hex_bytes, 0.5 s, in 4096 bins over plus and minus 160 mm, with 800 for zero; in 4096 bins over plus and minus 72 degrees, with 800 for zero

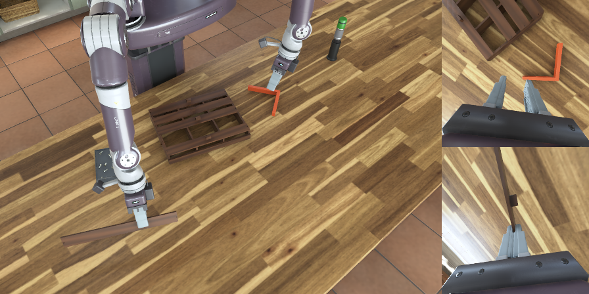R -207 914 481, 9 94 -32, -25 33 91, 4. L 193 852 986, -24 97 -6, 41 15 90, 38. Base. Camera 1022, 1 77 63, 100 -1 0

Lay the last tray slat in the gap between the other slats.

6129776F48017FF800FFF8DC68A80E8C685D642995800800800
